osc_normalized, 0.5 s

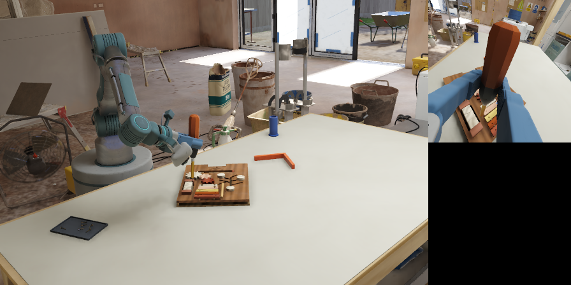R 572 15 203, 2 91 -41, 100 -5 -5, 33. Base. Camera 1688 -878 713, -71 62 -34, 67 74 -5

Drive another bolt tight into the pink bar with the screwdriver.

[0.022, 0.113, -0.074, 0.111, -0.074, 0.128, 0.57, 0.000, 0.000, 0.000]
